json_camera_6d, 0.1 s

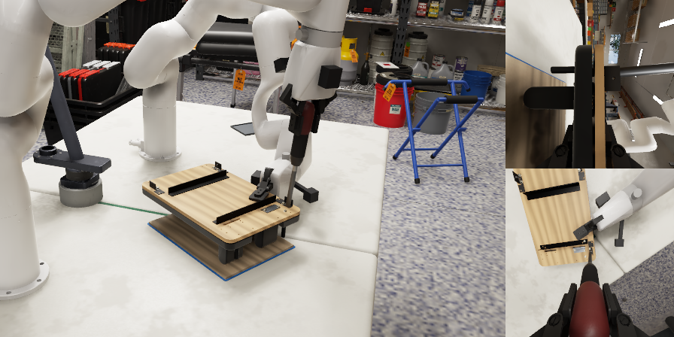R 100 -93 1016, -14 90 42, 82 -14 56, 34. L 14 72 1143, -39 37 -84, 4 -91 -42, 24. Camera 610, 5 -91 -40
{"right": {"position": [0.100, -0.093, 1.016], "rotation": [-0.561, -0.420, 0.713, 0.817, -0.140, 0.560], "gripper": 0.034}, "left": {"position": [0.014, 0.072, 1.143], "rotation": [0.921, 0.193, -0.339, 0.037, -0.907, -0.419], "gripper": 0.024}}

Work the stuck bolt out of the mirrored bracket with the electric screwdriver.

{"right": {"position": [0.101, -0.094, 1.017], "rotation": [-0.644, -0.391, 0.657, 0.753, -0.175, 0.634], "gripper": 0.001}, "left": {"position": [0.009, 0.079, 1.143], "rotation": [0.922, 0.198, -0.333, 0.030, -0.893, -0.449], "gripper": 0.000}}
